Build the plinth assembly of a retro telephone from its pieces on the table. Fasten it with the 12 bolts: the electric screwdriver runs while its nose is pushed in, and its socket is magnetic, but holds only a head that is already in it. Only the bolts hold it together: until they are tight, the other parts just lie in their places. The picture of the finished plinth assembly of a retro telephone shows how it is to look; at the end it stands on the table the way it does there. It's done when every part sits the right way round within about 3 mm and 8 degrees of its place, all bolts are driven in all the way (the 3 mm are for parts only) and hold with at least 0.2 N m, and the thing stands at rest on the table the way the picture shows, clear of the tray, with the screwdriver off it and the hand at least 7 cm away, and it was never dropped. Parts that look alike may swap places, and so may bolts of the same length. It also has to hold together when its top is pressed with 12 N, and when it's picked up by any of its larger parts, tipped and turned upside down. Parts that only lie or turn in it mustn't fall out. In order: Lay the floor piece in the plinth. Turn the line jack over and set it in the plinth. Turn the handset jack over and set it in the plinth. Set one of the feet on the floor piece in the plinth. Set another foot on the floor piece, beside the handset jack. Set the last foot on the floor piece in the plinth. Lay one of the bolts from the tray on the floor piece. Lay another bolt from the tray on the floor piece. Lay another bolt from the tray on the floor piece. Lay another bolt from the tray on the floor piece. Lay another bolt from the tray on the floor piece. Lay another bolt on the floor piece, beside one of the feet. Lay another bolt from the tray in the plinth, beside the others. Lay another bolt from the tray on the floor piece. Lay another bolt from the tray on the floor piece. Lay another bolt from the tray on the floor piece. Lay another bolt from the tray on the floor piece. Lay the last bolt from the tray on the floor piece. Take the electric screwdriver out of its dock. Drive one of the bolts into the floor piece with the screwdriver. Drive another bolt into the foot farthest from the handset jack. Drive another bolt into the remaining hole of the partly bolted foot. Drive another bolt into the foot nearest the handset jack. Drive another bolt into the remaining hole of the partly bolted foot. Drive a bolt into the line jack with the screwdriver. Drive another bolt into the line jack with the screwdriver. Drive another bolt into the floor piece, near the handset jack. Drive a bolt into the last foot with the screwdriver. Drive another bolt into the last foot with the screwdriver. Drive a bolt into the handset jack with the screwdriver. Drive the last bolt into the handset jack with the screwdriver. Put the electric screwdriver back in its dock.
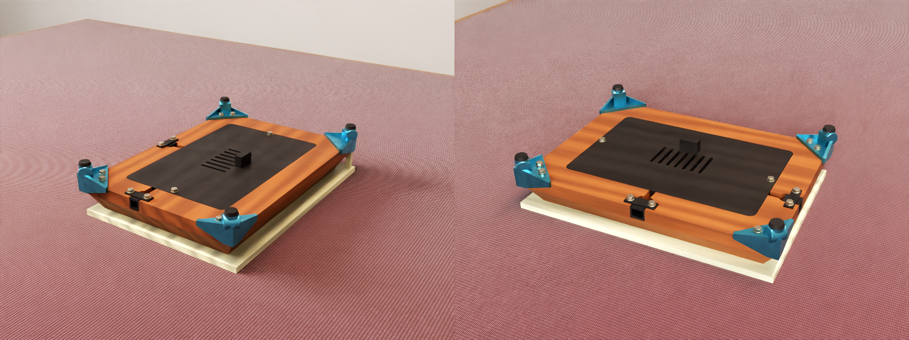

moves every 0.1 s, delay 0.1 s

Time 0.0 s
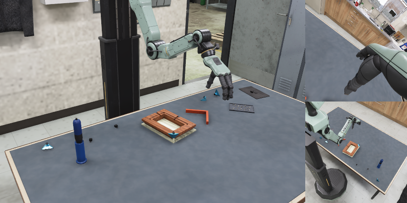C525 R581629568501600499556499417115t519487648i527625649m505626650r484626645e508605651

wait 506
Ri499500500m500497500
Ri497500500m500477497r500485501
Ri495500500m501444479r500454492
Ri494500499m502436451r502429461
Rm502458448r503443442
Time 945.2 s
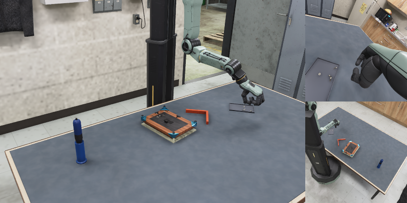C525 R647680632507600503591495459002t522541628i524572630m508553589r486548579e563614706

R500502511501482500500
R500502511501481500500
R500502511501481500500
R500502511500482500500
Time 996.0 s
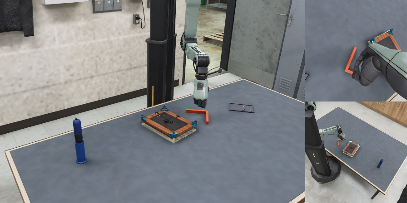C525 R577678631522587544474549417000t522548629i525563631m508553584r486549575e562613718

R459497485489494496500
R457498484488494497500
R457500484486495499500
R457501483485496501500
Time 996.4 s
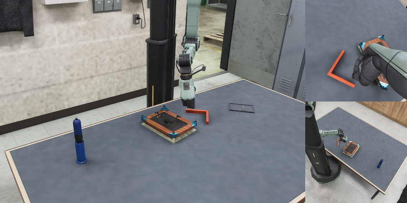C525 R559677623525591533486537408000t522548629i525563631m508553584r486549575e565613716

R457502484485496504500
R458502485485497507500
R459503486485499509500
R461506486486500510500
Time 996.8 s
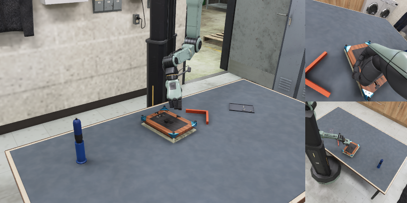C525 R539678616520597513491515402000t522548629i525563631m508553584r486549575e566613714

R469509488489500510500
R479510490492500508500
R488509494495500506500
hold
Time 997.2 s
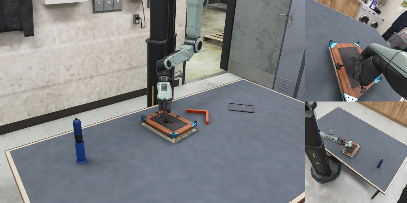C525 R525682610507600496490497401000t522548629i525563631m508553584r486549575e566613712

hold
hold
hold
hold
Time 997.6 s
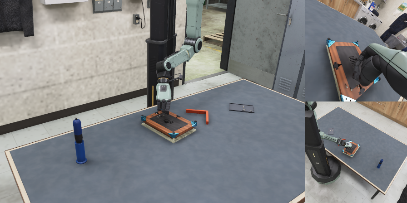C525 R524683609505600494490495401000t522548629i525563631m508553584r486549575e566613712

hold
hold
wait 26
R500506499
R500514499
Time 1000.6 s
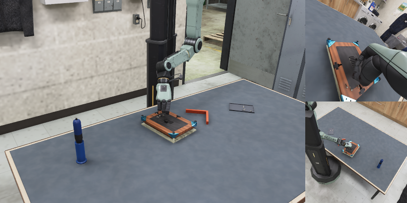C525 R524683609505600494490495401000t522548629i525563631m508553584r486549575e566613712

R500515499
R500511500
R499507500
R499505501
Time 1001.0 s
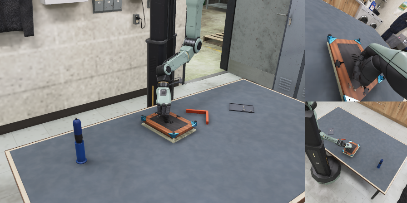C525 R524689609505600495490495401000t522548629i525563631m508553584r486549575e565613711

R500504501
hold
hold
hold
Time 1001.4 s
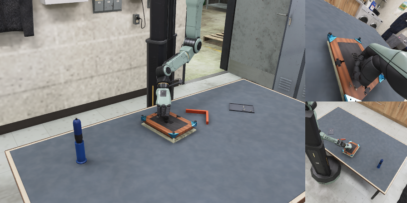C525 R524690609505600494490495401000t522548629i525563631m508553584r486549575e565613711

hold
hold
Rt500500499i500501500m500500501r500499501
Rt500497500i499504500m500500503r500499503
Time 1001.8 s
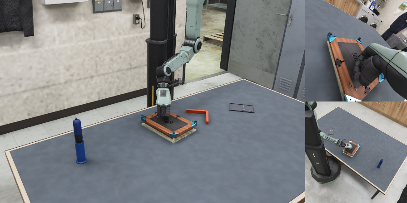C525 R524690609505600494490495401000t522548629i525563631m508553584r486549575e565613711

Rt500494500i499507500r500499505
Ri499506500m500500503
hold
Rt500498500m500500502
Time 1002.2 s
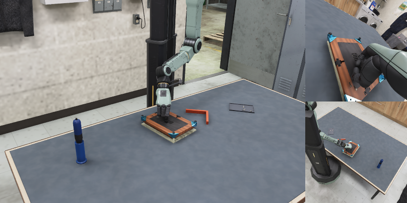C525 R524690609505600494490495401000t522542628i524570631m508553588r486548580e565613711

R500497500
R500493500
R497491500
R493489501
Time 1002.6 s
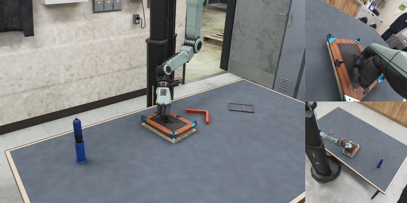C525 R523688609505600494490495401002t522541628i524571631m508553589r486548580e566613711

R490489500
R490491500
R493494500
hold
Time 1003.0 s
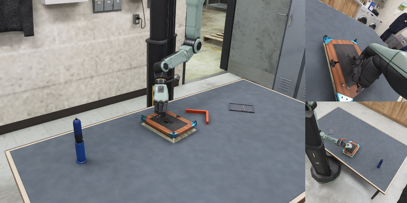C525 R519684609505600494490495401002t522541628i524571631m508553589r486548580e565613710

hold
hold
hold
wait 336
R496495499
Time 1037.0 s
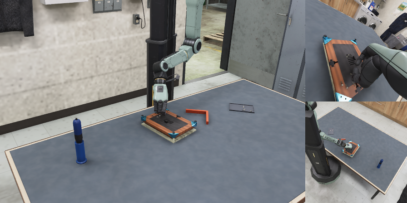C525 R519684609505600494490495401002t522541628i524571631m508553589r486548580e565613710

R492489498
R487484498
R484481498
R485482499
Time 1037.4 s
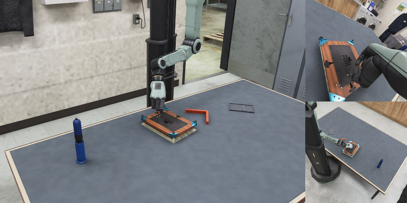C525 R515678608505600494490495401002t522541628i524571631m508553589r486548580e564614708

R489486499
R494492499
hold
hold
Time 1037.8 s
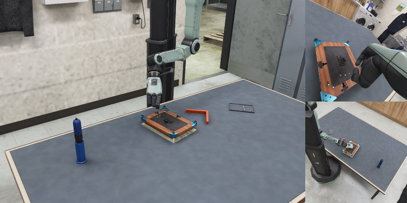C525 R511673608505600494490495401002t522541628i524571631m508553589r486548580e562614706

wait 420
R503499501500499500500t500503500i500498500
R511498504500495500500t500505500i500495500
R521497507500490500500t500505500
R530498510500486500500t500504500i500495500
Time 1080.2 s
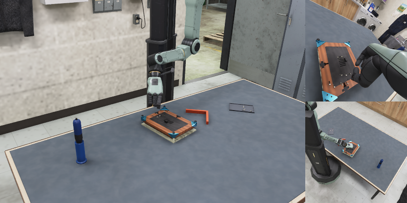C525 R513673609505600495494495400000t522544628i524569631m508553589r486548580e563614707

R536500512500484499500t500503500i500495500
R539502513500483499500t500503500
R539503512500482500500t500499500i500499499
R539502512500482500500t500501499i500498498m500500499r500500498
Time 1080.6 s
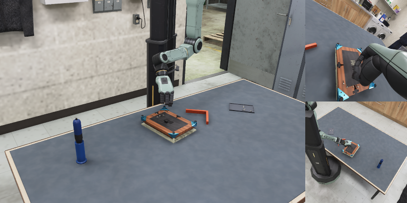C525 R528673614506600496517495402000t522547629i525564631m508553589r486548580e567613712

R539502513500482499500m500500497r500501497
R539503513500482499500i500498499
R539504513500482499500m500500497r500500498
R539504512501482499500
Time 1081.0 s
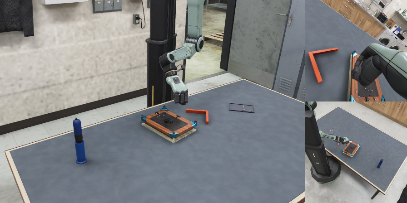C525 R545674620506600497543495410000t522547628i525563630m508553587r486549577e570613718

R539503511501482499500r500500499
R539503512500482499500
R540504513500482499500
R540504514500482499500
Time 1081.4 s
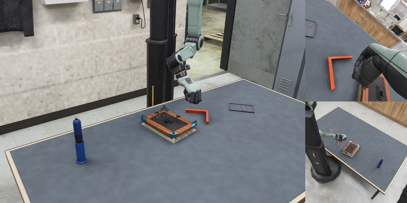C525 R562675625506600500566496425000t522547628i525563630m508553585r486549576e569612722

R539504514500482499500
R538505513500482499500
R539506512500482498500
R539505512501482498500
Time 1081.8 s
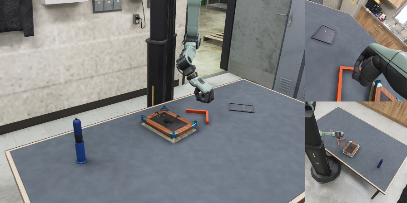C525 R579677632506600501584496446000t522547628i525563630m508553585r486549576e566612725

R539505512501482499500
R540505512500482499500
R540504512500483499500
R539504512500483499500
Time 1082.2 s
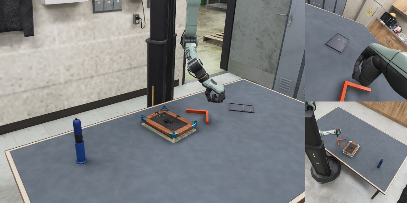C525 R597680637505600504595496471000t522547628i525563630m508553585r486549576e562612723

R538505512500482498500
R538505512501482498500
R539505512501482499500
R539505512500482499500
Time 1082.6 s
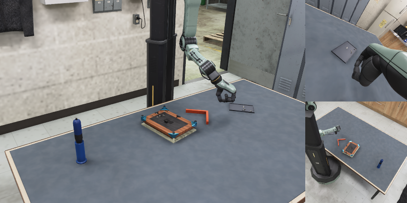C525 R613682643504600505600496497000t522547628i525563630m508553585r486549576e559613717

R539504512500483499500
R540505512501483499500
R540506512501482499500
R540507512501482499500
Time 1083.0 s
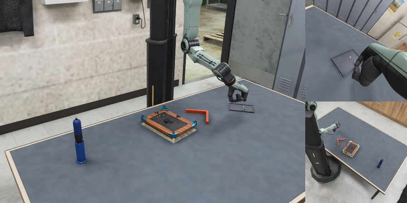C525 R630684649502600506597496524000t522547628i525563630m508553585r486549576e562614707

R537508510500484499500
R530508508500488499500
R521507506501492499500
R510504502501496499500
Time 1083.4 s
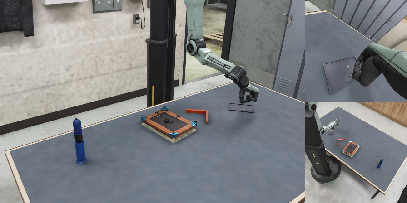C525 R645688653500600507589497546000t522547628i525563630m508553585r486549576e570613696

R502501500500499499500
R500499500
hold
hold
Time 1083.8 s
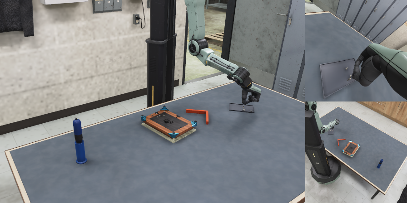C525 R648689654501600507587496550000t522547628i525563630m508553585r486549576e572612694

hold
hold
hold
hold
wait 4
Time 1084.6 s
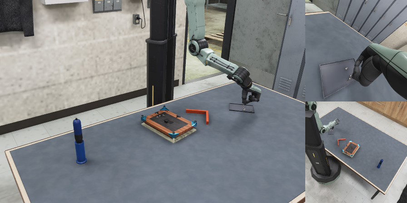C525 R648688654501600507587495549000t522547628i525563630m508553585r486549576e572612694

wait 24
R500501500
R498507501
R497512502
R496514503
R497513502
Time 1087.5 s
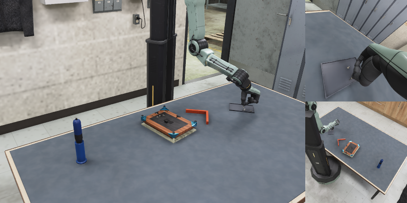C525 R647692654501600507587495549000t522547628i525563630m508553585r486549576e572612694

R498512501
R499509501
R499505503
R498501505
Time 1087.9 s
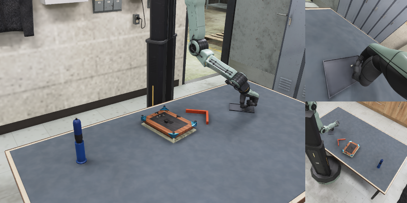C525 R646697655501600507587495549000t522547628i525563630m508553585r486549576e572612694

R497500505
R497500504
R498500502
R498500502
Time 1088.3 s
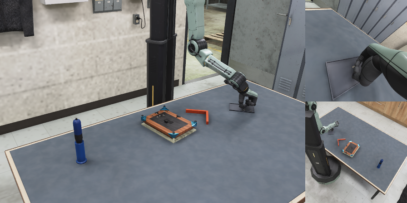C525 R645697657501600507587495549000t522547628i525563630m508553585r486549576e571613695

R498500503
R498499503
R498499503
R498499503
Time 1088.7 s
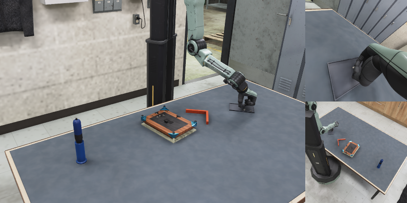C525 R644697658501600507587495549000t522547628i525563630m508553585r486549576e570613697

R499497503
R500493501
R501489498t501500500i500501500m499500501
R503486495t500497500i499505500m499500502r500500502
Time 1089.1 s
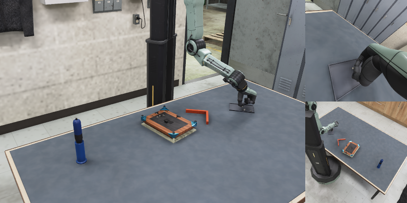C525 R644695659501600507587495549000t522547628i525563630m508553585r486549576e569613698

R503486495t500495500i499507500m500500503r500499504
R503487495t500495500i499506500
R502492497m500500502r500500502
hold
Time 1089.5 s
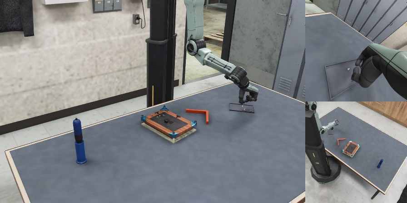C525 R645689657501600507587495549000t522542628i524570630m508553588r486548580e569613698

hold
hold
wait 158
R500501501501498501500
R500503501503495502500
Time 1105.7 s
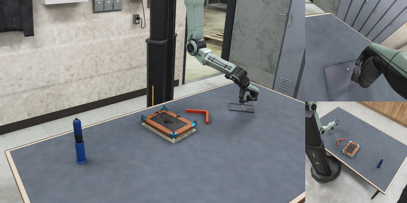C525 R645689657501600507587496550001t522542628i524571630m508553589r486548580e569613697

R500504502504493503500
R500504502505493504500
R499504502505492505500
R499504502505492505500
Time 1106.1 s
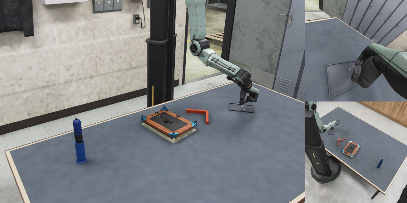C525 R645690658495599513581496558001t522542628i524571630m508553589r486548580e574612692

R499504502505492504500
R499505502505492504500
R499505502505492505500
R499505502504492504500
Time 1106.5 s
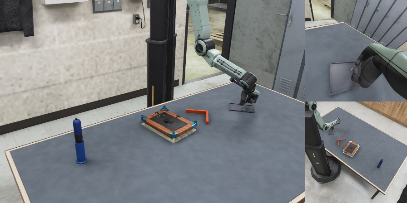C525 R644692659486597520574497568001t522542628i524571630m508553589r486548580e580610685

R499505502504493503500
R499504502503495503500
R500505501502497502500
R500506501
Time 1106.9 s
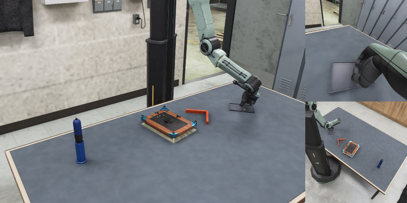C525 R643694660480595523567496574001t522542628i524571630m508553589r486548580e587607679

R500506501
R500506500
hold
hold
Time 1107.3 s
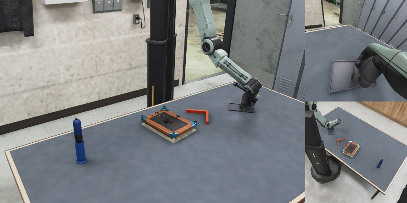C525 R643697660479595524567496574001t522542628i524571630m508553589r486548580e589605677

hold
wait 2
Rt500503500i500498500
Rt500506500i501495500
hold
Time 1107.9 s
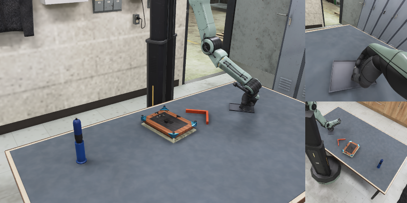C525 R643697660479595524567496574000t522542628i524570630m508553589r486548580e589605677

Rt500504500i501495500
Rt500503500i500496500
Rt500503500
Rt500501499i500498499m500500499r500500499
